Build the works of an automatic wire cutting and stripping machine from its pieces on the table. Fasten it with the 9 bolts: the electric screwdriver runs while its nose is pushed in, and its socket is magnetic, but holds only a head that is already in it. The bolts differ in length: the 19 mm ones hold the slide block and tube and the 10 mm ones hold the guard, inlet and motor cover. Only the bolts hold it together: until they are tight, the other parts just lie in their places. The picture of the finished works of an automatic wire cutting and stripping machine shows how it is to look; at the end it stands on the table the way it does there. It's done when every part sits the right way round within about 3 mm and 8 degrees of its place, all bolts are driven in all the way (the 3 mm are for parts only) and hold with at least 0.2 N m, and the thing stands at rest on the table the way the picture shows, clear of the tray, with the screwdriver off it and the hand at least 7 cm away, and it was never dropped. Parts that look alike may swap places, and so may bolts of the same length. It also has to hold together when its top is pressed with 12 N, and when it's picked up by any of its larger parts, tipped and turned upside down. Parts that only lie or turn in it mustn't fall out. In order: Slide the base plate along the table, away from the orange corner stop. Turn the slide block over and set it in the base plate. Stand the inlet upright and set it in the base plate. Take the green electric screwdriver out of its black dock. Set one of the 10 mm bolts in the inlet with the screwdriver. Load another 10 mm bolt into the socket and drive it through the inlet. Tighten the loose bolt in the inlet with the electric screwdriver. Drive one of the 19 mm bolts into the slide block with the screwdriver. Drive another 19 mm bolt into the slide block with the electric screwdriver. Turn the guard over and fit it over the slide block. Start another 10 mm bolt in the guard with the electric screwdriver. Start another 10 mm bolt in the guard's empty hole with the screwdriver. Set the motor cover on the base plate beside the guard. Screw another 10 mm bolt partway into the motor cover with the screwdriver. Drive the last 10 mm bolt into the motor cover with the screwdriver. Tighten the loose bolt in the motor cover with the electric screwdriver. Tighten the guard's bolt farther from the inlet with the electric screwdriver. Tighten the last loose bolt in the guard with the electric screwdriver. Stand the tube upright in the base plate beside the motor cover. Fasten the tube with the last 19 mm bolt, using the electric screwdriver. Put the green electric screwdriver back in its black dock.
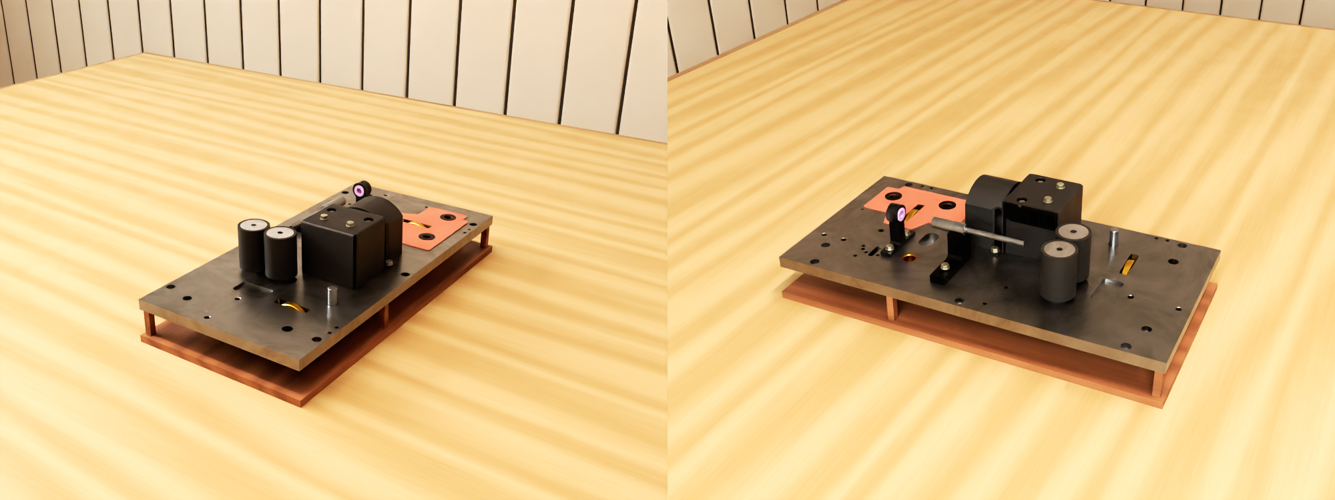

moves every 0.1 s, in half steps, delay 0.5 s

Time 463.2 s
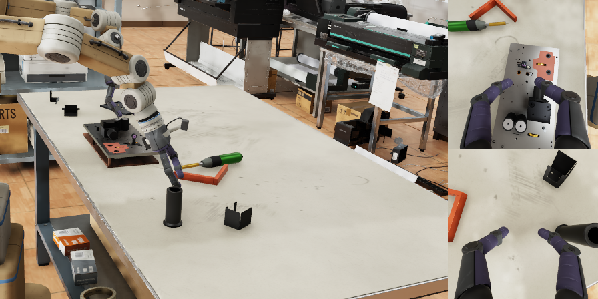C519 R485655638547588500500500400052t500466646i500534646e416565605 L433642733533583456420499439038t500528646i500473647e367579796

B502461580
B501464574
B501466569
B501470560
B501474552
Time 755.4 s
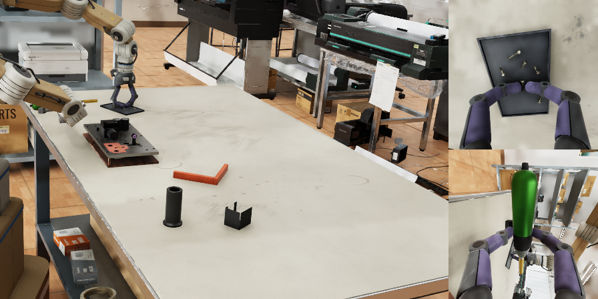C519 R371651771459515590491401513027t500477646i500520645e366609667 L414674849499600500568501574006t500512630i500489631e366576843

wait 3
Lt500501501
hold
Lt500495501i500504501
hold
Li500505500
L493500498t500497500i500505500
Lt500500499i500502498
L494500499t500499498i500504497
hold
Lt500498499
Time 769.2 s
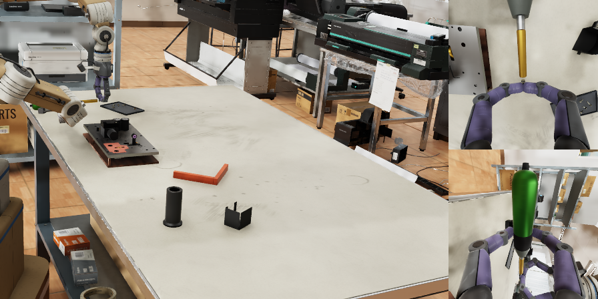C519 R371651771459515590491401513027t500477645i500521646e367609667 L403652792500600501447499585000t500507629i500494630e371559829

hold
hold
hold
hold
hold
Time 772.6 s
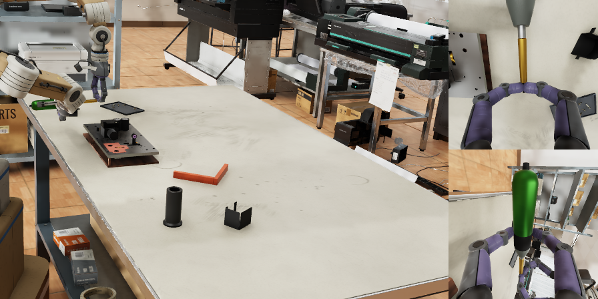C519 R371651771461535585480406529027t500478645i500521646e370602665 L401652791500600501447499585000t500507629i500494630e371559829

R495490504463502477500
R495492504465500479500i500462480
R497494500473500483500 L496496498
R497494500485500489500
hold
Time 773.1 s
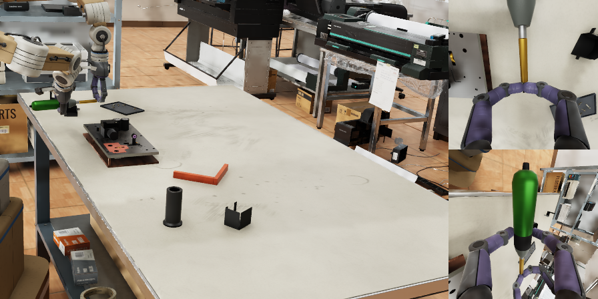C519 R371651771471566569464425556027t500478645i500521646e376589671 L401652791500600501447499585000t500507629i500494630e371559829

hold
L496496498
hold
hold
hold
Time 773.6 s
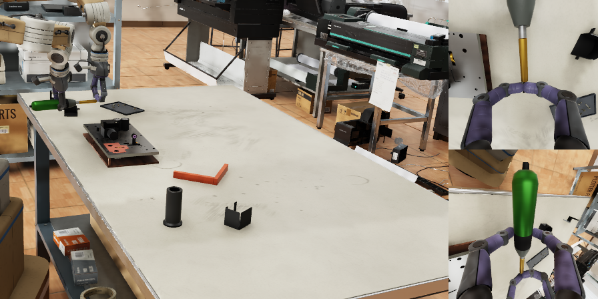C519 R370650772484585550454449573027t500478645i500521646e377578684 L401652791500600501447499585000t500507629i500494630e371559829

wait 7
L500498500
L504496502
L509496506
R498496497 L511496505
L508498504
L506496501
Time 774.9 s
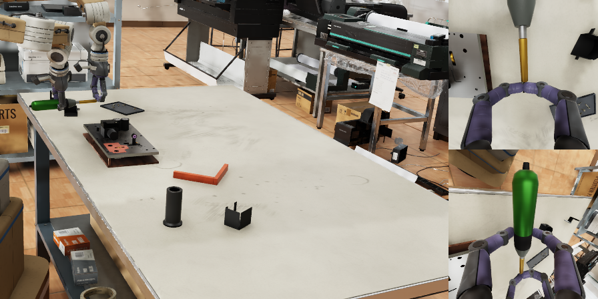C519 R370650772484585550454449573027t500478645i500521646e377577684 L401652791500600501447499585000t500507629i500494630e371559829

hold
hold
hold
hold
hold
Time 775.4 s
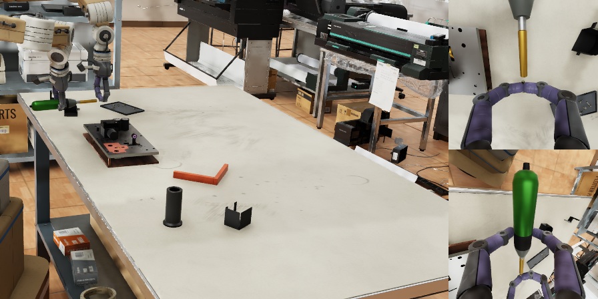C519 R371650772484585550454449573027t500478645i500521646e377577684 L403652792499600501447499585000t500507629i500494630e371559829

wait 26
Ri500461479
hold
hold
hold
hold
hold
hold
hold
hold
hold
hold
hold
Rt500528487
hold
hold
hold
hold
hold
hold
hold
hold
L493498498
L486500495
L485502493
L489500495
L492498496
hold
hold
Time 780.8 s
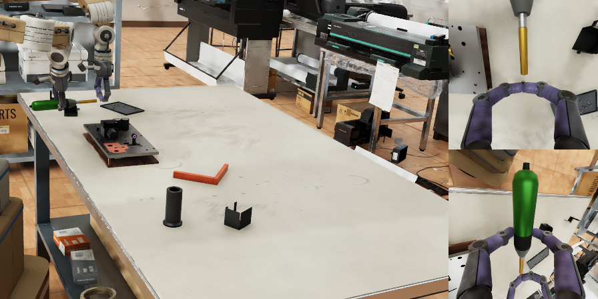C519 R370650772484585550454449573027t500478645i500521646e377578684 L403652792500600501447499585000t500507629i500494630e371559829

L496498498
hold
hold
hold
L497496500
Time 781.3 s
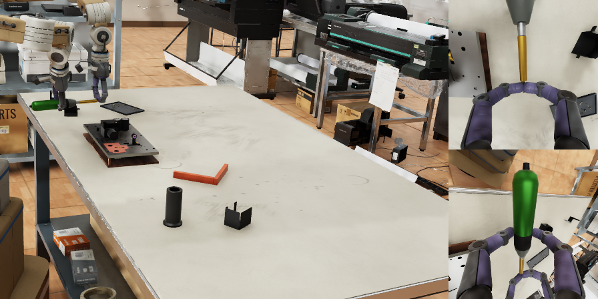C519 R370650772484585550454449573027t500478645i500521646e377578684 L401653791500600501447499585000t500507629i500494630e371560829

hold
L496494498
L496494498
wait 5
L496498498
L493498498
hold
L493496498
R499496496510500507500
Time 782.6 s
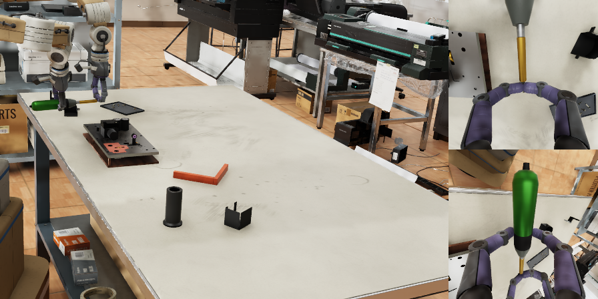C519 R370650772484585550454449573027t500478645i500521646e377578684 L401652791500600501447499585000t500507629i500494630e371559830

R501498494523500515500
R502500493534500520500
R502500493537500520500e494550440
R502500493535500521500
R501500494535500521500
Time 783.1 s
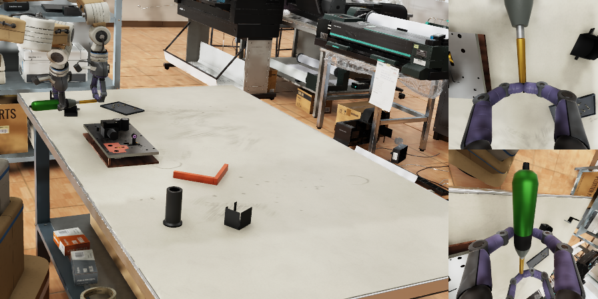C519 R370650772484585550454449572027t500478645i500521646e377578684 L400653791500600501447499585000t500507629i500494630e371560830

R500500497537500523500
R500500497538502522500
R500500497537502520500
R499500496535500521500
R500500497535500521500
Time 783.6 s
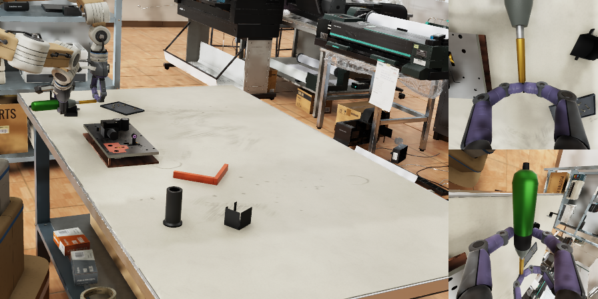C519 R370651771470564571465423554027t500478645i500521646e376589671 L400652791500600501447499585000t500507629i500494630e371559830

R500502497535500521500
R499502498535500521500
R499500498535500521500
R497498500526502516500
hold
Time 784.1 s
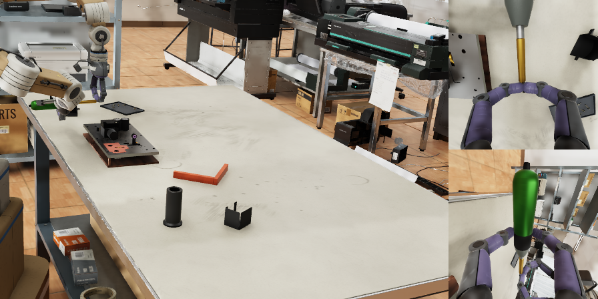C519 R371651771461532586483405527027t500478645i500521646e370602665 L400652791500600501447499585000t500507629i500494630e371559830

R497496500503500500500 L496496498
hold
hold
hold
hold
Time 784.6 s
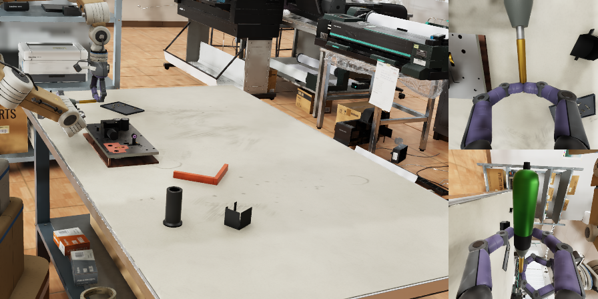C519 R371651771459501591499400501027t500478645i500521646e364613670 L400653791499600501447499585000t500507629i500494630e371559830

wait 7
Lt500498499i500503498
Lt500499500i500501500
Lt500502500i500498500
Lt500504500i500496500
Lt500508500i500492500
hold
hold
hold
L499498498
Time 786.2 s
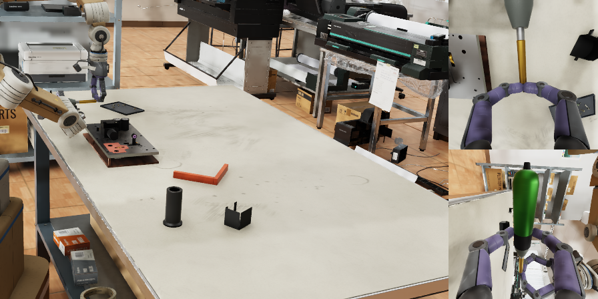C519 R371651771458501591499400500027t500478645i500521646e363613671 L400652791500600501447499585000t500507630i500493630e371559830

L500498500
R496496498 L504498502
R490496497 L510496507
R486496495 L515496511
R483494490 L518496514
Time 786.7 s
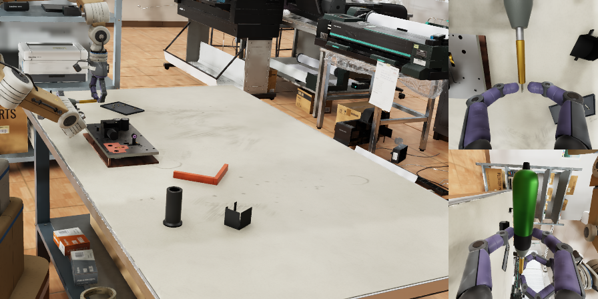C519 R371651771458501591499400500027t500478645i500521646e363613671 L400652791500600501447499585013t500515630i500485630e371559830

R482494489 L517498513
hold
hold
hold
hold
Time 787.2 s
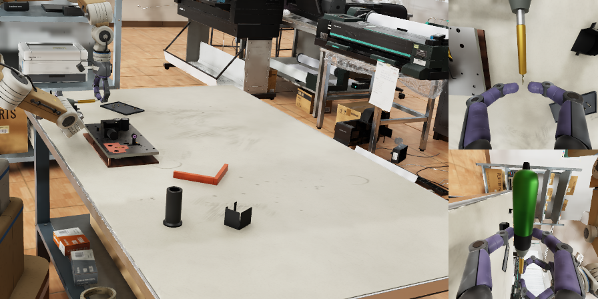C519 R369651770458501591499400500027t500478645i500521646e363613670 L403652793499600501447499585013t500515630i500485631e371559830

hold
hold
hold
hold
hold
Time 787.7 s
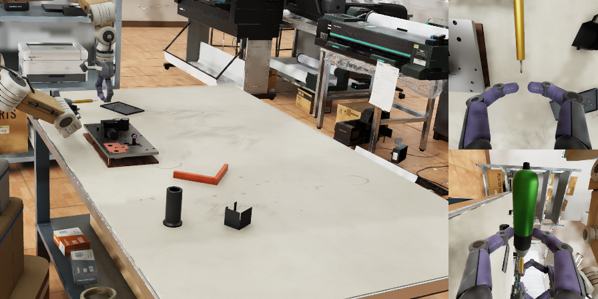C519 R368651769458501591499400500027t500478645i500521646e362614667 L405653794499600501447499585013t500515630i500485631e371560829

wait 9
Ri500461478
hold
hold
hold
hold
hold
hold
R497492492498504504500
R497488485495508511500
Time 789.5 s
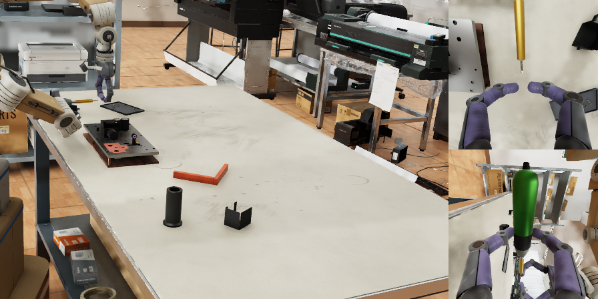C519 R368651769458501591499400500027t500478645i500521646e362614667 L405653794500600501447499585013t500515630i500485631e371560829

R496478474493514518500 L499496498
R494470462490520524500 Lt500505500i500495500
R496464454488526534500 L498494494496494495500t500516501i500484500
R498460450487528539500 L498490484491484491500t500516501i500484500
R499460448488532541500e449508416 L497482472482468486500t500512501e489500535
R502460449491532541500 L496476461471454481500
R509460451495532541500 L494472448461444477500
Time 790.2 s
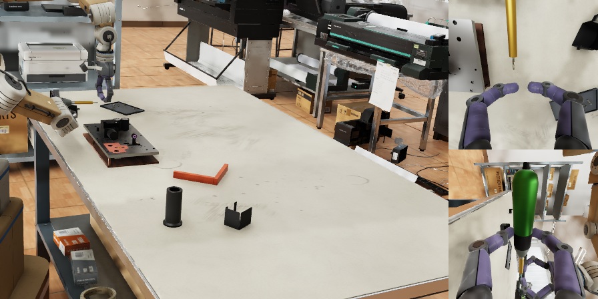C519 R368649767463501593506400504027t500478645i500521646e361616661 L405653794500600501447499585013t500515630i500485631e371560829

R517458453496534542500 L496470436451436477500
R523456456499534543500 L496466434443434480500t500499499
R527454458502534543500 L496464434437434482500e470542554
R534454462503534542500e474490467 L494464435433436487500
R542452467506534542500 L493468433429440490500
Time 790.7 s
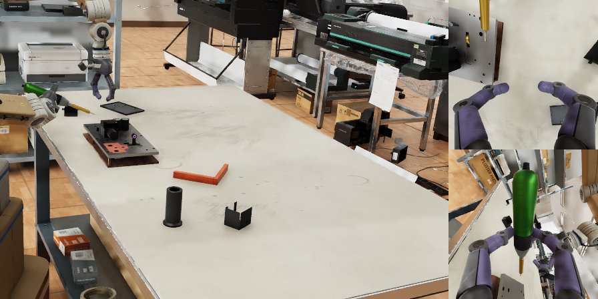C519 R369641754488505599540409509027t500478645i500521646e348618638 L405650789510599490432514572046t500532631i500469631e369560837

R550450471509534540500 L493466433424448494500
R553456474511536542500 L492470431419452497500
R558456478514536539500 L493466433416458500500
R561458485516536538500 L495466439417464501500
R568456488517536537500 L498470447421470503500e456610480
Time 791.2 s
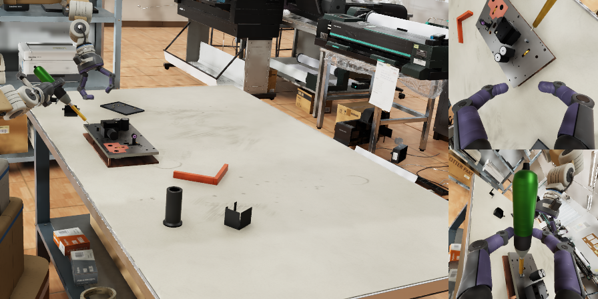C519 R376630743516508598572431494027t500478645i500521646e337617625 L405642771541582460413548508046t500532630i500469631e362569850

R572458490518536534500 L501476454432478502500
R575460487519536533500 L502482462448486501500
R572466487520532530500 L500488473464490499500
R562476490517526523500 L498492484480496497500
R546486496512520516500
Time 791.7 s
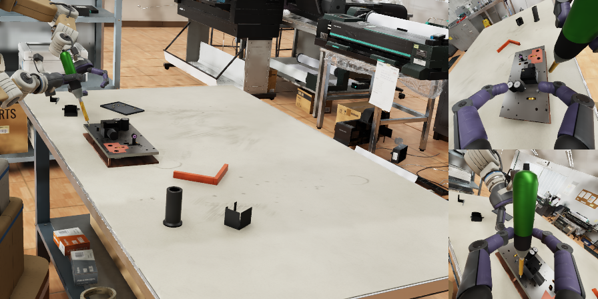C519 R392620736543510590585462463027t500478645i500521646e336616624 L405632752564544437423529443046t500532630i500469631e352594855

R527496500507512510500
R512502499504506505500
hold
hold
hold
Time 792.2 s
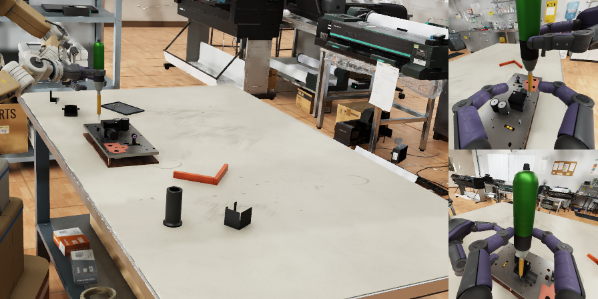C519 R412611733564512576577494436027t500478645i500521646e342618630 L406628744571519432431500428046t500532630i500469631e346610848

hold
hold
hold
hold
hold
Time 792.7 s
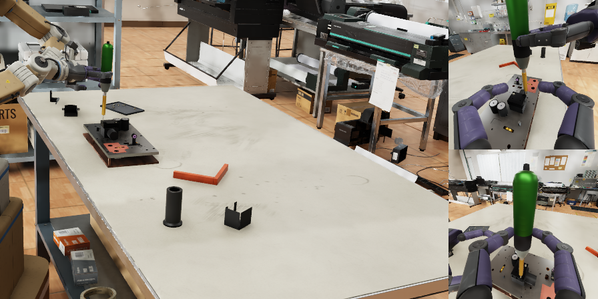C519 R416612733568513572573500432027t500478645i500521646e343619633 L406628744571518432431500428046t500532630i500469631e346611847

hold
hold
hold
hold
hold
hold
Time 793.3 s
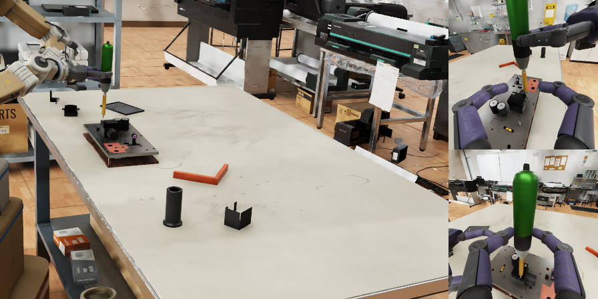C519 R416612733568513572573500432027t500478645i500521646e343619633 L406628744571518432431501428046t500532630i500469631e346611847

hold
hold
hold
hold
hold
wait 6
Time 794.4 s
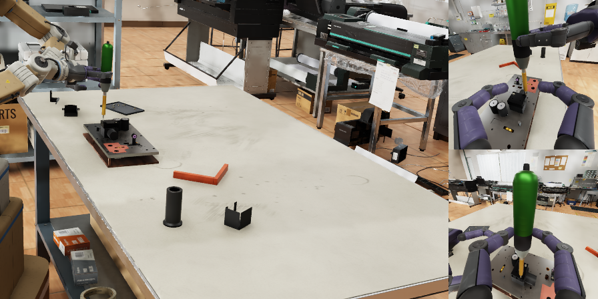C519 R416612733568513572573500432027t500478645i500521646e343619633 L406628744571518432431501428046t500532630i500469631e346611847

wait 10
R498500501502500499500t500528488e502500499
R498504501504502495500
R497506500504502495500
R496506498504500495500
R498502497504500495500
hold
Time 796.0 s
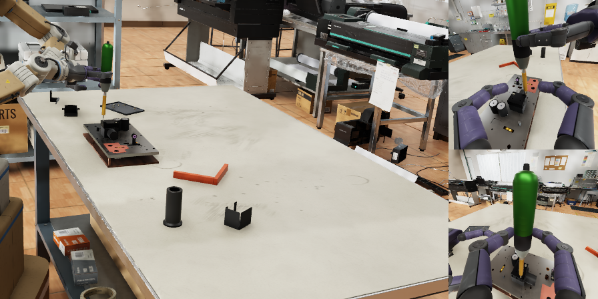C519 R416612733568513572573500432027t500478645i500521646e343619633 L406628744571518432431501428046t500532630i500469631e346611847

hold
hold
hold
hold
hold
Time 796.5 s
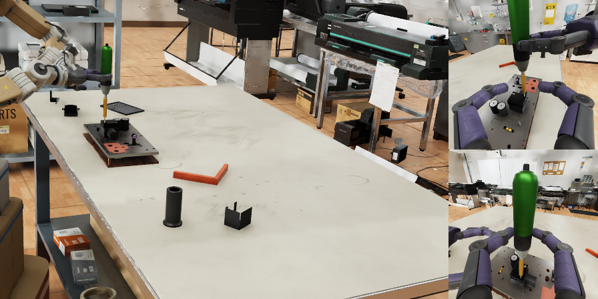C519 R416614732569509572573499431027t500478645i500521646e341621633 L406628744571518432431501428046t500532630i500469631e346611847

hold
hold
hold
hold
hold
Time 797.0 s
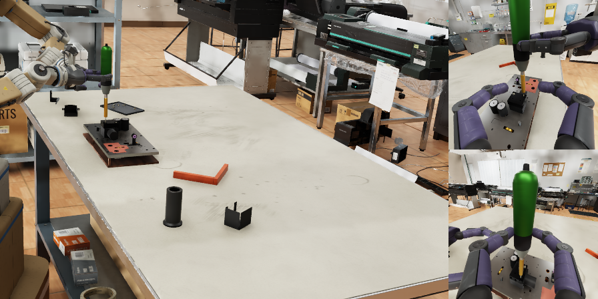C519 R416614732569508572573499431027t500478645i500521646e340621633 L406628744571518432431501428046t500532630i500469631e346611847

hold
hold
hold
hold
hold
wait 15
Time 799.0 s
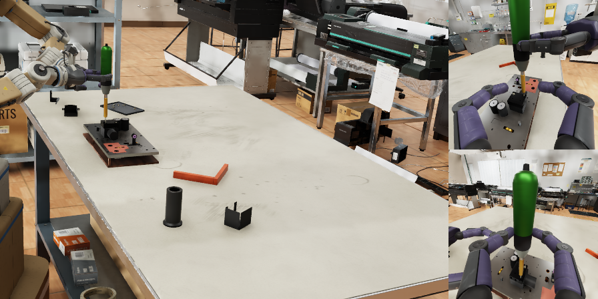C519 R416614732569508572573499431027t500478645i500521646e340621633 L406628744571518432431501428046t500532630i500469631e346611847

hold
hold
hold
hold
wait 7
R497498500
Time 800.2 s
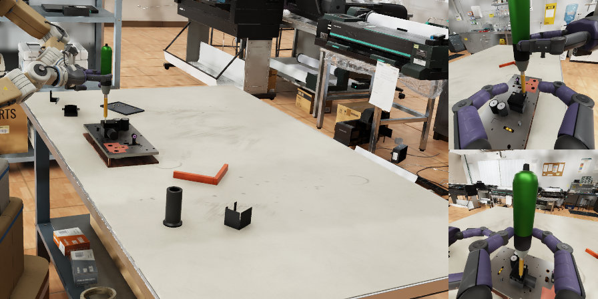C519 R416614732569508572573499431027t500478645i500521646e340621633 L406628744571518432431501428046t500532630i500469631e346611847

hold
R498500501
R498500501
R497500502
R497500500
R498500501
R498500501
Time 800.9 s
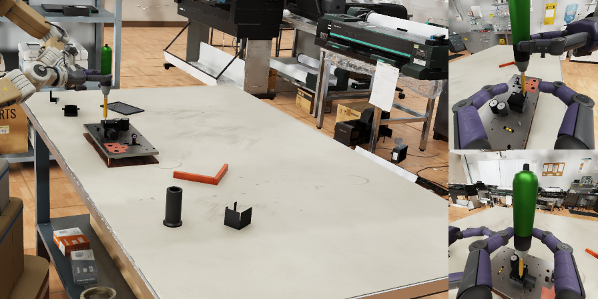C519 R416614732569508572573499431027t500478645i500521646e340621633 L406628744571518432431501428046t500532630i500469631e346611847

R497496500
R497496500
hold
hold
hold
